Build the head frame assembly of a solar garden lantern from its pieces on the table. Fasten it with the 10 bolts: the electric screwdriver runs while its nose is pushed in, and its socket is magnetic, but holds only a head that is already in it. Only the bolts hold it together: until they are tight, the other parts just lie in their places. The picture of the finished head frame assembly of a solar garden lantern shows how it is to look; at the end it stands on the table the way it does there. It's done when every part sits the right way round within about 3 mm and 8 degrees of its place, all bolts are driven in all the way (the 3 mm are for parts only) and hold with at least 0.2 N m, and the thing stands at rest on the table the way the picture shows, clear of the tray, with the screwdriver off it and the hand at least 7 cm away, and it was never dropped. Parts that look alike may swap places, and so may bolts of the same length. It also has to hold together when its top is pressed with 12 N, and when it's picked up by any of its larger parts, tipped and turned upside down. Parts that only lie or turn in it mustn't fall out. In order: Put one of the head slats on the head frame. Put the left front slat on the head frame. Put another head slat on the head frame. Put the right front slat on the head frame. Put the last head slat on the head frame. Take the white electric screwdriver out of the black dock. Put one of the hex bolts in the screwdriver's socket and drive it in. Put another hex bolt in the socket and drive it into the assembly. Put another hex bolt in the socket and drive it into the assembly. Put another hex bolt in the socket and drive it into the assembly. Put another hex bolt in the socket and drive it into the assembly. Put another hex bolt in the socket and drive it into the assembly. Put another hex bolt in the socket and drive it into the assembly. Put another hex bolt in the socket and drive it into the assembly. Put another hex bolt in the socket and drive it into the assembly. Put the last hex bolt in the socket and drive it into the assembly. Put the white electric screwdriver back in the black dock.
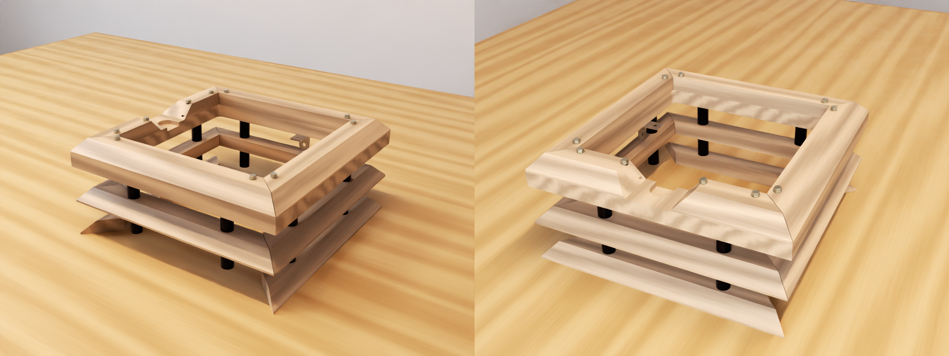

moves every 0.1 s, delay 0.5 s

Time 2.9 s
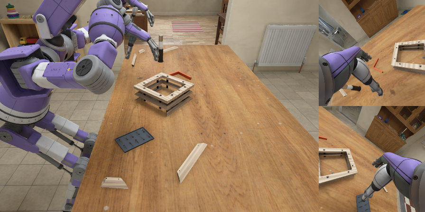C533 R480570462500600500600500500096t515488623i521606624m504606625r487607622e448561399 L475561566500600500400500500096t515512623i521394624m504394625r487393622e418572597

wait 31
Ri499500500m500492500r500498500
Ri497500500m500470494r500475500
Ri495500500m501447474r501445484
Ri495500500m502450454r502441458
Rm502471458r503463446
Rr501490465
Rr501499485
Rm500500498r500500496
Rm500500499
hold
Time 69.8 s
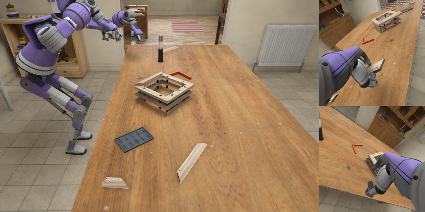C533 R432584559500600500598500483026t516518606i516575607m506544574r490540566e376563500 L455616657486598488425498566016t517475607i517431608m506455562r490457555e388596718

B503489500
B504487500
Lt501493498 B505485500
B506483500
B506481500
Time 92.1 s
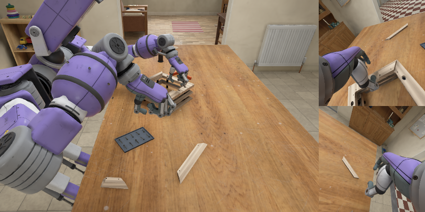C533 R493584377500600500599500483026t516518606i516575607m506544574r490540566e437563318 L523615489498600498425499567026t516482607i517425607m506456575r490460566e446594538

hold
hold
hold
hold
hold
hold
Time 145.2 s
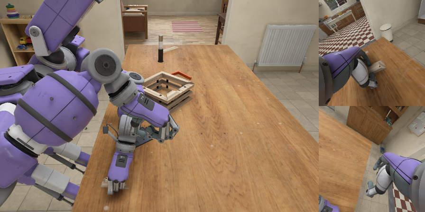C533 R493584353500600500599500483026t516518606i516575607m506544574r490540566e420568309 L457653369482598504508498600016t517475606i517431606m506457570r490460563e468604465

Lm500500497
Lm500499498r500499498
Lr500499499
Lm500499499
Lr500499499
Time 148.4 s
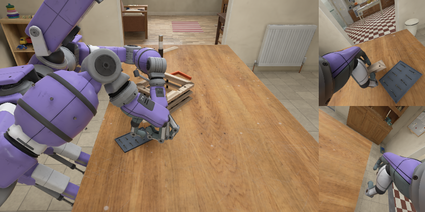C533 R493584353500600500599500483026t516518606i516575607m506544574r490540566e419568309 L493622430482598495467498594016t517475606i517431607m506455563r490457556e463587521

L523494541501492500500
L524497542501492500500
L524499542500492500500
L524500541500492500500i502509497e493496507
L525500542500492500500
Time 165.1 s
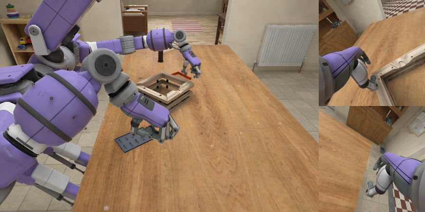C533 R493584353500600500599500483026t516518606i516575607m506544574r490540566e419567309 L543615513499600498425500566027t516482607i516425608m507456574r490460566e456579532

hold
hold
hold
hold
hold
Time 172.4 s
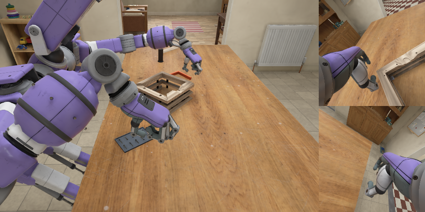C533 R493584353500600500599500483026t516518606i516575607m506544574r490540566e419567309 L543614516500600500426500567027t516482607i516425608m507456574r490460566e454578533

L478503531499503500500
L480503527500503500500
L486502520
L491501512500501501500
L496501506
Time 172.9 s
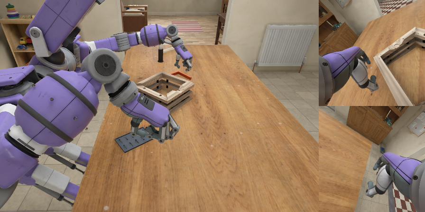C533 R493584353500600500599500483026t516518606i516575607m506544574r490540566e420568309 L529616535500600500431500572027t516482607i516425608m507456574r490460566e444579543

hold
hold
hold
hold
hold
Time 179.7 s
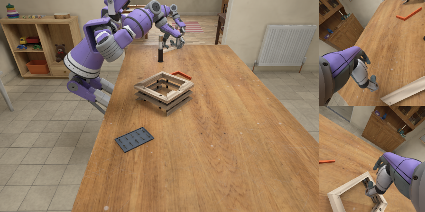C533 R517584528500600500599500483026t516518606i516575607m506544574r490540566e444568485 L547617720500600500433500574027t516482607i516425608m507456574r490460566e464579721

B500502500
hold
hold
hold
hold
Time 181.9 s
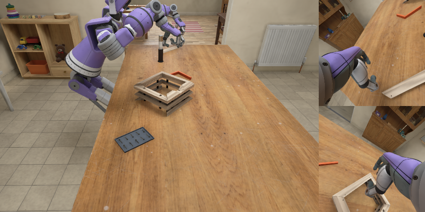C533 R518584532500600500599500483026t516518606i516575607m506544574r490540566e445568489 L545619725500600500433500574027t516482607i516425608m507456574r490460566e463580726

L482514506
L490508503
L496503501
hold
L500500500
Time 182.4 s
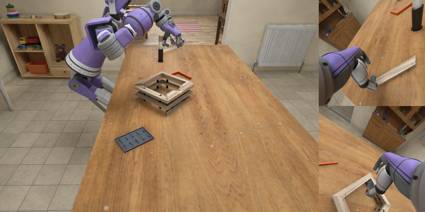C533 R518584532500600500599500483026t516518606i516575607m506544574r490540566e445568489 L532629730500600500433500574027t516482607i516425608m507456574r490460566e447582734

hold
hold
hold
hold
hold
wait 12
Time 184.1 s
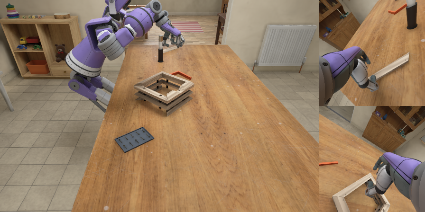C533 R518584532500600500599500483026t516518606i516575607m506544574r490540566e445568489 L529631730500600500433500574027t516482607i516425608m507456574r490460566e444582734

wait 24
L500501499
L499506497499500502500
L498513494497500504500
L497520489495499506500
L495525486494499507500
L495527485494500507500
L495526487495500507500
L497521492497499505500
L498517496
L500514499499500501500e503502499
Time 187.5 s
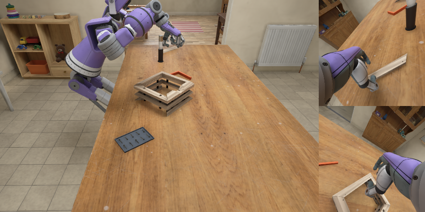C533 R518584532500600500599500483026t516518606i516575607m506544574r490540566e445568489 L527640725490599493432499574027t516482607i516425608m507456574r490460566e446585733

L500512500
L501509500
L500507500
L500506500
L500504500
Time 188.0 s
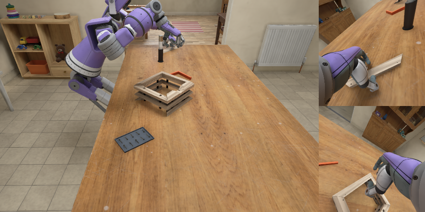C533 R518584532500600500599500483026t516518606i516575607m506544574r490540566e445569489 L525650722484598489432497573027t516482607i516425608m507456574r490460566e449589732

Li500499500
hold
Lt500499500i500499501m499500501
hold
hold
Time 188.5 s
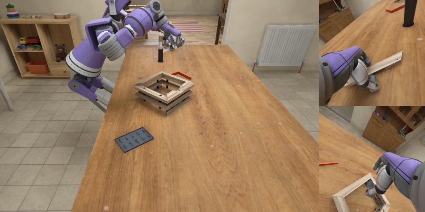C533 R518584532500600500599500483026t516518606i516575607m506544574r490540566e445569489 L525653722484598488432498573026t516482607i516425607m506456573r490460566e450590732

Lm500500502
Li499498501
Lt501496500i500503501m500500501
Lt501491500i501509501
Lt500497500i500502500
Lt500498499i500503499m501500498r500500498
Lt500495498i500503498m501500497r500500497
Li501504498m500500497
Lt501492498i501506498m500500497r500500497
Lt501493499i501506499m500500497r500500497
Lm500500497
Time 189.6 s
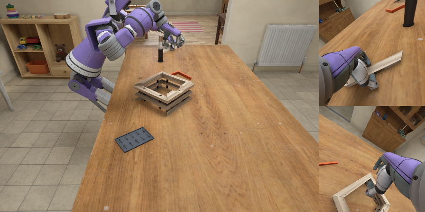C533 R518584532500600500599500483026t516518606i516575607m506544574r490540566e445569489 L525653722484598488432498573020t517478606i517430607m506456573r490460565e450590732

Lt501492498i501507498m500500497r500500497
Lm500500497
Lm500500497r500499497
Lm500500497
Lm500499498
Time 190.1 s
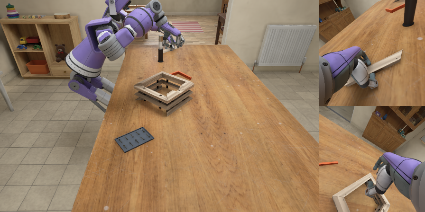C533 R518584532500600500599500483026t516518606i516575607m506544574r490540566e445569489 L525653722484598488432498573017t517475606i517432607m506456568r490460561e450590732

Lm500499498r500499499
hold
Lr500499499
hold
L500501500
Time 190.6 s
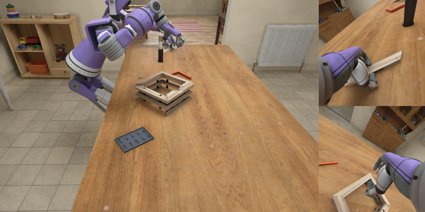C533 R518584532500600500599500483026t516518606i516575607m506544574r490540566e445569489 L525653722484598488432498573017t517475606i517432607m506455563r490458557e450590732

L500500500
L500497499
L500494499
L499487498t500493498
L498481495500501500500
L497474490500503500500
L496469486500505500500
L494463480500506500500
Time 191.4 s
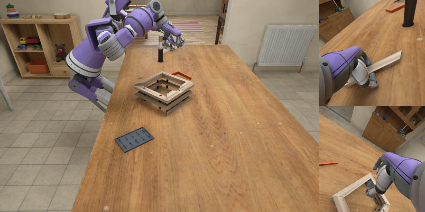C533 R518584532500600500599500483026t516518606i516575607m506544574r490540566e445569489 L525652722484598488432498573017t517475606i517431607m506455563r490457556e449589732

L492458476500507500500
L492456475500507500500
L492458475499507500500
L492460475499507500500
L492459474500507501500
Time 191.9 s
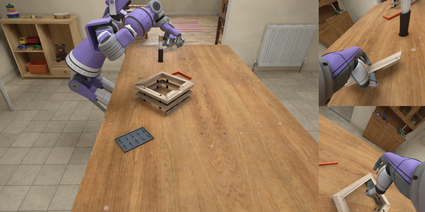C533 R518584532500600500599500483026t516518606i516575607m506544574r490540566e445569489 L523638716483598490437497577017t517475606i517431607m506455563r490457556e446585734

L492457473500508501500e508490498
L493459473499508500500
L492461473499508500500
L491463471500508501500
L490467467500509501500
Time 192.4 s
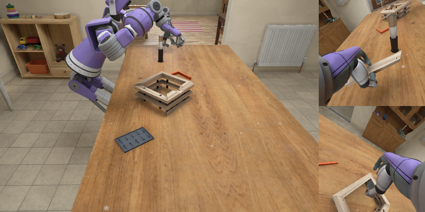C533 R518584532500600500599500483026t516518606i516575607m506544574r490540566e445569489 L518615702483598492447497585017t517475606i517431607m506455563r490457556e445580734

L489475465500510500500
L487484461499511500500
L486492459499512501500i501508497e515497494
L485497456500513501500
L485498455500513500500
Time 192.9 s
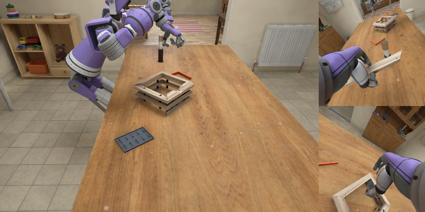C533 R518584532500600500599500483026t516518606i516575607m506544574r490540566e445569489 L513594685481598496463497593016t517475606i517431607m506455563r490457556e452576732

L484499454499513500500
L484501454499513500500
L486501454499513500500
L487501454499513500500
L486500454499513500500e528497477
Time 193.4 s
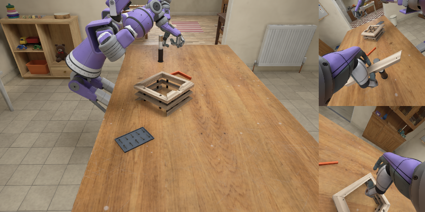C533 R518584532500600500599500483026t516518606i516575607m506544574r490540566e446570489 L505590663481598500485497599016t517475606i517432608m506455563r490457556e461575728

L484500454500513500500
L484501454500513500500
L485503453499513501500
L485503454499513500500e528498465
L485504454500513500500
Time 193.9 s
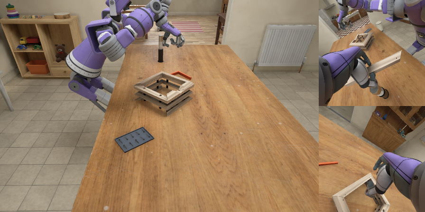C533 R518584532500600500599500483026t516518606i516575607m506544574r490540566e445569489 L497590639481598504509497600016t517475606i517432608m506455563r490457556e475576718

L485504454500513500500
L484505453499513500500
L484506455499512500500e518498457
L484506455499512500500t499493498
L485505454499513500500
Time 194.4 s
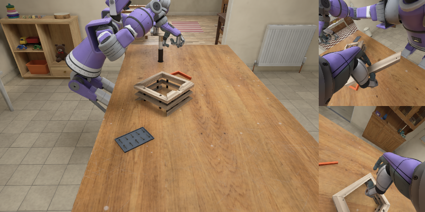C533 R518584532500600500599500483026t516518606i516575607m506544574r490540566e445570489 L489592617483598509530497595016t517475606i517432608m506455563r490457556e490574699

L486504454500513500500i502508496
L487503459500512500500e506496453
L488503465499510500500
L492503475499507500500t501494498i501508496
L495502484499504499500
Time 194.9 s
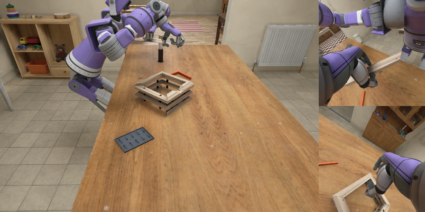C533 R518584532500600500599500483026t516518606i516575607m506544574r490540566e445569489 L480595593485598512552498585016t516475606i517432608m506455563r490457556e499574674

L497501492500502500500
L499500497500501500500
L500500500
hold
hold
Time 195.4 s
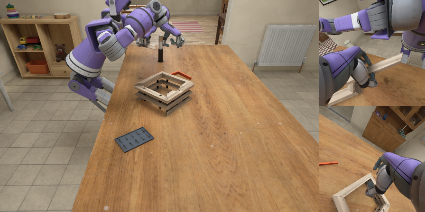C533 R518584532500600500599500483026t516518606i516575607m506544574r490540566e445569489 L474596576487598514566497575016t517475606i517432607m506455563r490457556e500573655

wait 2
B500499500
B500496500
B500493500
B500489500
B500485500
B500481500
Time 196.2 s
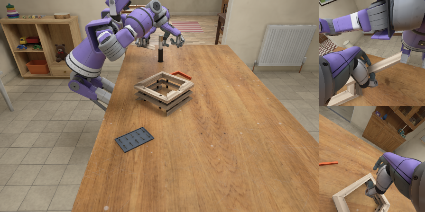C533 R518584532500600500599500483026t516518606i516575607m506544574r490540566e445570489 L474596576487598515566497575016t517475606i517432607m506455563r490457556e500573654

B500477500
B500475500
B500472500
B500470500
B500467501
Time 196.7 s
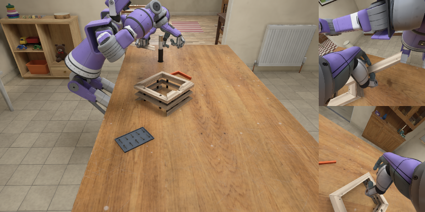C533 R518584525500600500599500483026t516518606i516575607m506544574r490540566e445570482 L474596569487598514566498575016t517475606i517432607m506455563r490457556e500573647

B500464501
B500464500
B500463500
B500462500
B500460500
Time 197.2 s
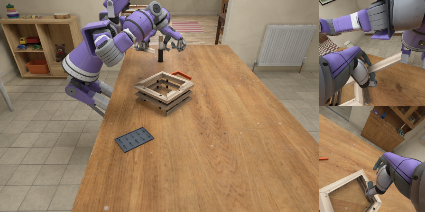C533 R518584512500600500599500483026t516518606i516575607m506544574r490540566e445570467 L474596556487598515566498575016t517475606i517432607m506455563r490457556e500573632

B500460500
B500460500
B500461501
B500462501
B500463500
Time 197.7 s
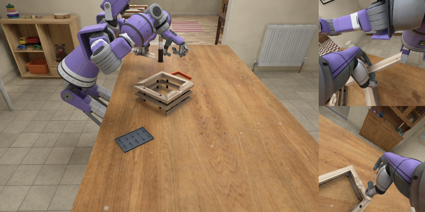C533 R518584490500600500599500483026t516518606i516575607m506544574r490540566e446570447 L474596534487598515566497575016t517475606i517432607m506455563r490457556e500573612

B500465500
B500468500
B500470500
B500472500
B500475500
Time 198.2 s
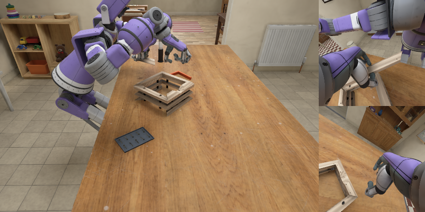C533 R519584469500600500599500483026t516518606i516575607m506544574r490540566e446570426 L475596513487598515566497575016t517475606i517432607m506455563r490457556e500573591

B500479500
B500482500
B500485500
B500489500
B500493500
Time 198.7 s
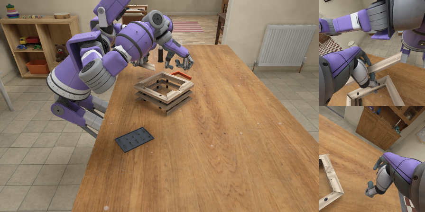C533 R519584455500600500599500483026t516518606i516575607m506544574r490540566e446570411 L475596499487598515566497575016t517475606i517432607m506455563r490457556e500573576

hold
hold
hold
hold
hold
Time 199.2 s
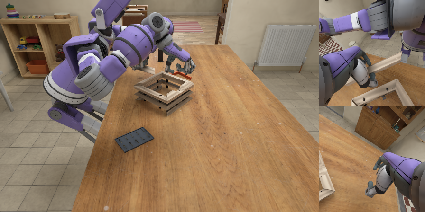C533 R519584446500600500599500483026t516518606i516575607m506544574r490540566e446570403 L475596490487598515566497575016t517475606i517432607m506455563r490457556e500573569

hold
hold
hold
hold
hold
hold
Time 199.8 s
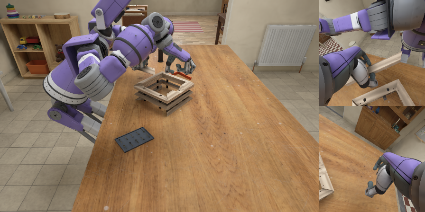C533 R519584446500600500599500483026t516518606i516575607m506544574r490540566e446570403 L475596490487598515566497575016t517475606i517432607m506455563r490457556e500573568

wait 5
L502503500
L505508500
L510514500
L515520500t500494499
L520526500
L523530501
L522532501
L519532500t500493498e499514502
L513527500
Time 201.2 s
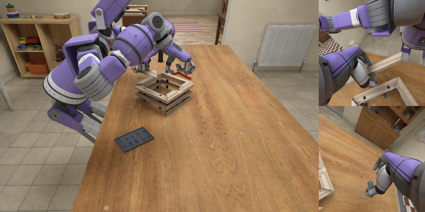C533 R519584446500600500599500483026t516518606i516575607m506544574r490540566e446570403 L479602490487598515566498575016t517475607i517432607m506455563r490457556e500577569

L509522500
L505515500
L502508500
L500504500
hold
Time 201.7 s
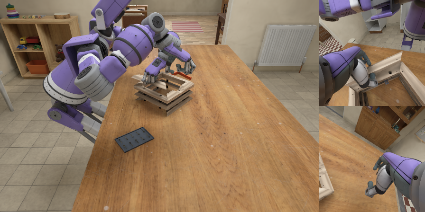C533 R519584446500600500599500483026t516518606i516575607m506544574r490540566e446570403 L489619490487598515566498575017t517475607i517432607m506455563r490457556e500585569

hold
hold
hold
hold
hold
